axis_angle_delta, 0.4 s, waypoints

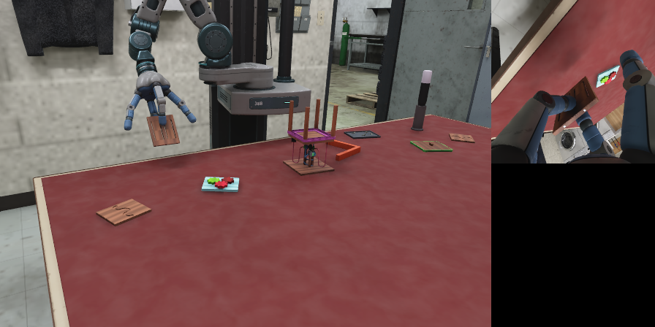R 296 -353 885, 62 16 -77, 74 20 64, 0, tips 0 -7 156, 97 0 156, 0 12 157, -97 0 156. Base. Camera 1402 -403 1169, -90 25 -36, 26 96 2

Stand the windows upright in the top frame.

position: 0.5 0.5 0.0; rotation: 0.50 0.26 0.82 0.1; gripper: 0.0; thumb: 0.0 1.3 -0.8; index: 0.1 0.0 0.0; middle: 0.0 -2.1 -1.3; ring: -0.1 0.0 0.0
base: -0.5 0.0 1.2
